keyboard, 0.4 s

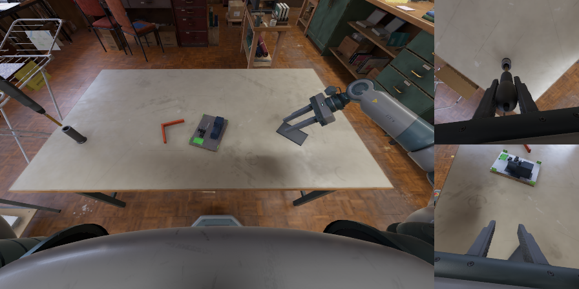R 327 513 446, -64 76 7, 10 -1 100, 50. L -737 370 448, 1 100 0, 75 0 -66, 34. Base. Head -1 56. Camera 646, 0 84 55, 100 0 0

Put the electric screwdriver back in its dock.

L> d3 f45 x10
